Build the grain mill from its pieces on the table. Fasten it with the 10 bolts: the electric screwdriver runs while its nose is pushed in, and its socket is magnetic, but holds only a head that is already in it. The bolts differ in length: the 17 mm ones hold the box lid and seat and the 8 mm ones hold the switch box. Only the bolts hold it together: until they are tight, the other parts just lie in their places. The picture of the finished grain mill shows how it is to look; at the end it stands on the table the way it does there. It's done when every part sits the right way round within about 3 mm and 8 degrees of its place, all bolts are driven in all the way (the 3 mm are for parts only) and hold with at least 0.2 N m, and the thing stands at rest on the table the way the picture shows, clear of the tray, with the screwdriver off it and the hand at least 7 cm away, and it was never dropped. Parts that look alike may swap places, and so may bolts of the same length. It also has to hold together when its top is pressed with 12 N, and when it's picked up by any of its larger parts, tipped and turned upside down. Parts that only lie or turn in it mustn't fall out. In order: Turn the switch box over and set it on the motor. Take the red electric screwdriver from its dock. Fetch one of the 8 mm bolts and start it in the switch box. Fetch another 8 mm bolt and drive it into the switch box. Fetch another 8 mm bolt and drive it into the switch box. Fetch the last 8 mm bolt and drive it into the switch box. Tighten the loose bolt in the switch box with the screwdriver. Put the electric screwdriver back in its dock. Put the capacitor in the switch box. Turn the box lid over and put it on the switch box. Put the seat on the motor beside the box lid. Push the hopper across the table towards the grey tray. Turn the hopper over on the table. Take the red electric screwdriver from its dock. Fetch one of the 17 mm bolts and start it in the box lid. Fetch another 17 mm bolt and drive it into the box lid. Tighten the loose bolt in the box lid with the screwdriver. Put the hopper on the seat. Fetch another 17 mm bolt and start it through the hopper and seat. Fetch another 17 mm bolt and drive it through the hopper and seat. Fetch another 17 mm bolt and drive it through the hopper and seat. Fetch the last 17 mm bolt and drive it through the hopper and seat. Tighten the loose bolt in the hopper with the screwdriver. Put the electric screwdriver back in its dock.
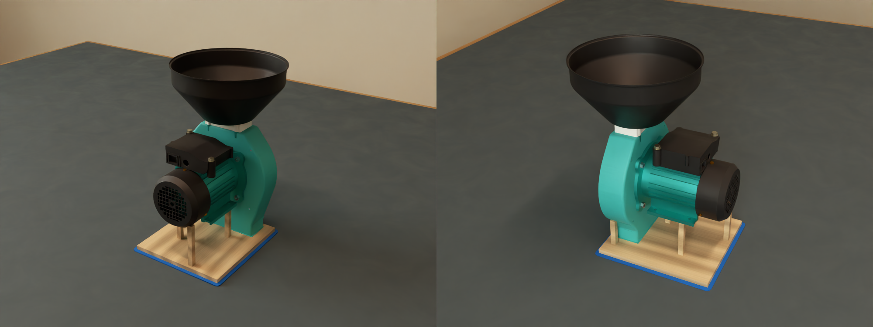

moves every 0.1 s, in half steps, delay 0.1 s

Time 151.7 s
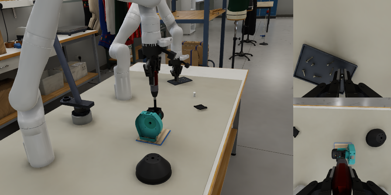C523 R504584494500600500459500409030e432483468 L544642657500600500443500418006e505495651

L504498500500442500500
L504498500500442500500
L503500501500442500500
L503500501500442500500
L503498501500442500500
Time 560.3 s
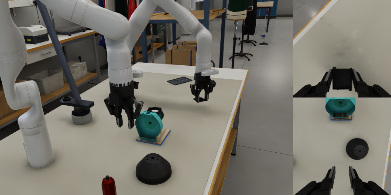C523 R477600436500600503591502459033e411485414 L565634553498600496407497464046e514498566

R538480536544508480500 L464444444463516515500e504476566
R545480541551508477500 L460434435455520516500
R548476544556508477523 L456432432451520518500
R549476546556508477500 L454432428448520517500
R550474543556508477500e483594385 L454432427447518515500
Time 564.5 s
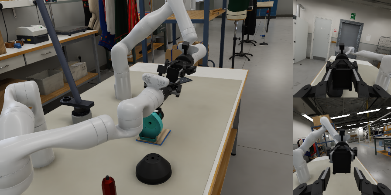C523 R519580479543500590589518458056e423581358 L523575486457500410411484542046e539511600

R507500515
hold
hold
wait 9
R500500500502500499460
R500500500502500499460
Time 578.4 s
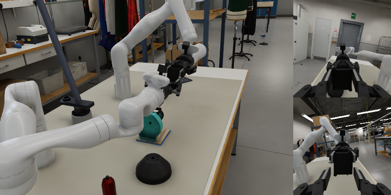C523 R519580480543499590589518458054e424582359 L524575487458500409411484542046e539510601

R500500500
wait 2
R501500502500498500500
R503500503
R505500506500498500500
R505500506
R503500507
R503500507
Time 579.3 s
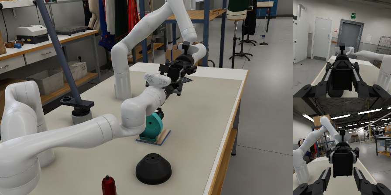C523 R520580482542499591589518459054e426582360 L524575487458500409411484542046e539510601

hold
hold
R500500500
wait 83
R501500497
R502500495
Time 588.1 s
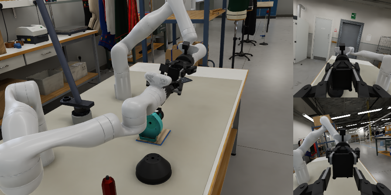C523 R520580483542499591589518459054e427582360 L524575487458500409411484542046e539510601

hold
R501498497
hold
hold
hold
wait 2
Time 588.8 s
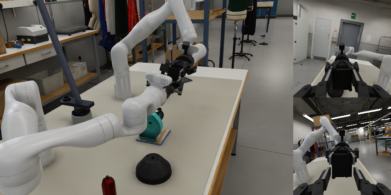C523 R521580482542499591589518459054e427582360 L524575487458500409411484542046e539510601

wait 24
R500500500500500500488
hold
hold
hold
hold
hold
R500500500500500500495
hold
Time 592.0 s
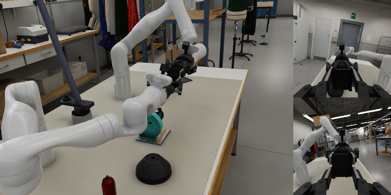C523 R521580482542499591589518459046e427582360 L524575487458500409411484542046e539510601

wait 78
R500500500500500500490
hold
hold
hold
hold
hold
hold
hold
hold
hold
hold
hold
hold
hold
L500500500500500500514
L500500500499500498508
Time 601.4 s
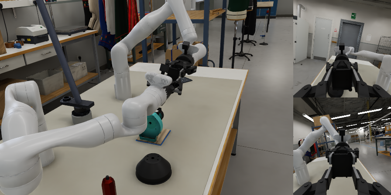C523 R521580482542499591589518459045e427582360 L524575487458500409411484542046e539510601

hold
hold
hold
hold
R498500496 L502500505
R494502487 L509500520
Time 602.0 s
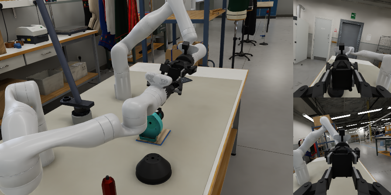C523 R521580482542499591589518459045e427582360 L524575487458500409410485542054e539510601

R490502478497500499500 L519500537
R488504479495500498500 L526500552
R491506484486498493500 L529500564
R494514496470498487500 L535502578
R497518508454496481500 L539500590
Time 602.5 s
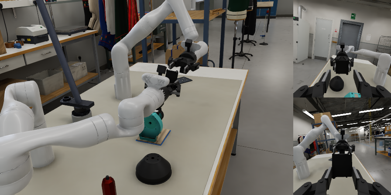C523 R518581477542504591590511458045e423579358 L530575499458500409410485541054e538510608

R495520513447494480500 L541498596
R495522513446490478500 L541498596
R496522511446488478500 L544500597
R497522512447484480500 L542502593
R497518512446482483500 L538502584
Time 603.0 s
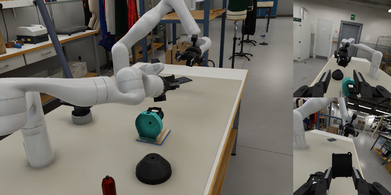C523 R517587480539538584592475469045e425548364 L541575524458500409410485541054e537509622

R497520512447480484500 L529500568
R497520512449476484500 L520500548
R496520511450474485500 L512498527
R496520511450472487500 L505500511
R496520511451470489500
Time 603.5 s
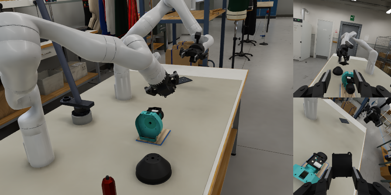C523 R516592484531568566589455505045e432520382 L546575538458500409410485541054e536511631

R495520513453468493500
R494518511454466495500
R496520511452464495500
R496520511455462498500
R497520512457460502500
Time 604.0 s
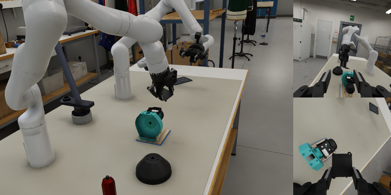C523 R515597487519590540577461551045e442506403 L546575538458500409410485542054e537512631

R496520511458460504500
R494520511459458506500
R494522511459458507500
R494524511463462510500
R495524509472470511500
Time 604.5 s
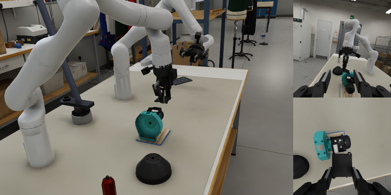C523 R514602490505599510552489585045e456506424 L546575538458500409410485542054e537512631

R496526506484482507500
R499524503
R499512503498498501500
hold
hold
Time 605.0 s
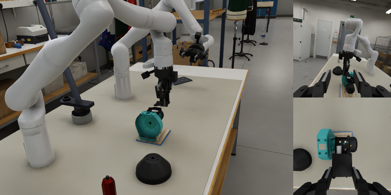C523 R514607491500600499542501591045e464509434 L546575538458500409410485542054e537512631

hold
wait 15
R496502502
R487510506
R476516511
R469518514
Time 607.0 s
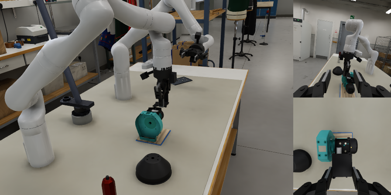C523 R511609492500600499542501591045e464509434 L546575538458500409410485542054e537512631

R467518515
R471518513501500497500
R478518510
R489516505
R495514502
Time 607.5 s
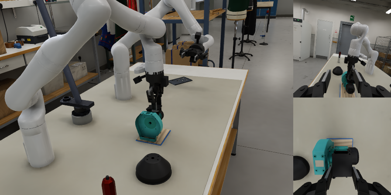C523 R505613495502600499542500591045e462507434 L546575538458500409410485542054e537512631

R498508501
hold
R500500500
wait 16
R501502502
R499502503
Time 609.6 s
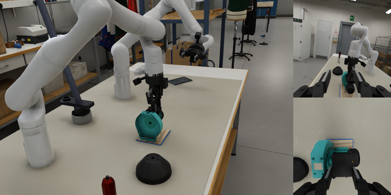C523 R504614495501600499542500591045e463508434 L546575538458500409410485542054e537512631

R498504501
hold
R500504500
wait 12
R500504500
hold
hold
hold
hold
hold
hold
hold
hold
hold
hold
hold
R500504500498502501514
R500504500498502501507
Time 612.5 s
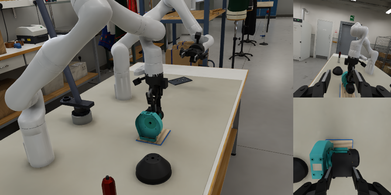C523 R504615495501600500542500591045e463508434 L546575538458500409410485542054e537512631

hold
hold
hold
R500498500
hold
R500492500
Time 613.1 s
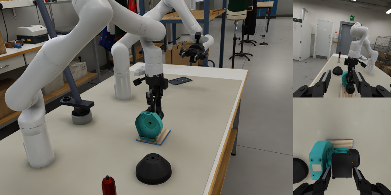C523 R504615495501600499542501591053e463508435 L546575538458500409410485542054e537512631

R500484500
R500472500
R500466500
R502468499
R502478499
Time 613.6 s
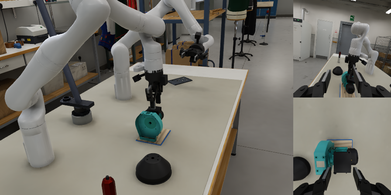C523 R504610495501600499542501591053e461506435 L546575538458500409410485542054e537512631

R499488498
hold
hold
hold
hold
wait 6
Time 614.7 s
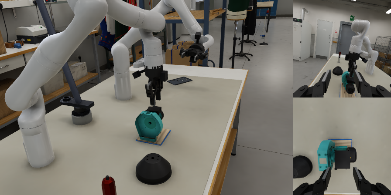C523 R504607495501600499542501591052e460505435 L546575538458500409410485542054e537512631

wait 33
R498488496500502500500
R496478491502508499500
R490480467503526497500
R477496444503544497500e452472462
R473500431503556497500
R471500430505558498500
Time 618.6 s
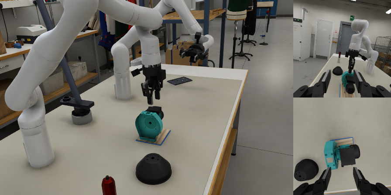C523 R502604489503600500558499582053e453500431 L546575538458500409410485542054e537512631

R472502427507560497500
R471506425505560498500
R471506425506560499500
R470506428508558499500
R471506425508560499500
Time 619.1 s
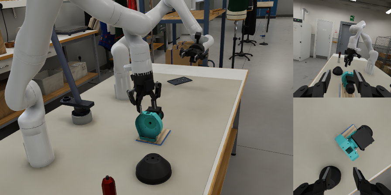C523 R494605470506600502592494539053e435491423 L546575538458500409410485542054e537512631

R471504430508560499500
R472506427508560499500
R472508427508558499500
R473510425508558499500
R471512425509558500500
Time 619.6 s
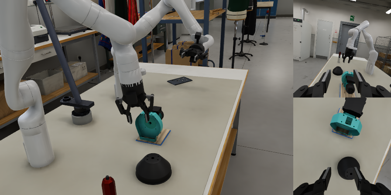C523 R487606451510599505598491485053e419484421 L546575538458500409410485542054e537512631

R471512425511560500500
R473512426511560500500
R472512427511558500500
R470512428512558501500
R467512427512558501500
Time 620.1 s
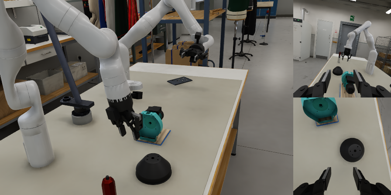C523 R479610431514599509576495435053e407482420 L546575538458500409410485542054e537512631

R467512427512558501500
R466512430512558501500
R463512433512558503500
R462512436512558503500
R461512438514558502500
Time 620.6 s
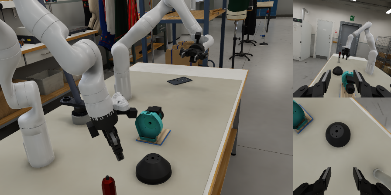C523 R470613412517598511532505405053e400482417 L546575538458500409410485542054e537512631

R458510440514558502500
R453510440514558502500
R452510443515558504500e473506484
R451510445515558504500
R449510446515558504500
